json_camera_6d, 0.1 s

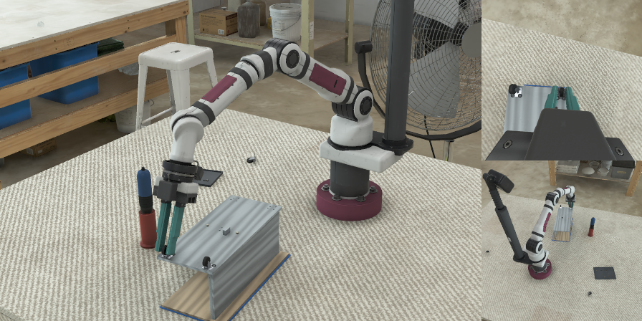R -151 173 1434, -18 98 7, -86 -19 46, 16. Camera 887, -3 -91 -41
{"arm": {"position": [-0.151, 0.173, 1.434], "rotation": [-0.469, -0.024, -0.883, -0.864, -0.194, 0.464], "gripper": 0.016}}

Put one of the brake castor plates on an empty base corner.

{"arm": {"position": [-0.151, 0.171, 1.433], "rotation": [-0.469, -0.022, -0.883, -0.864, -0.194, 0.464], "gripper": 0.024}}
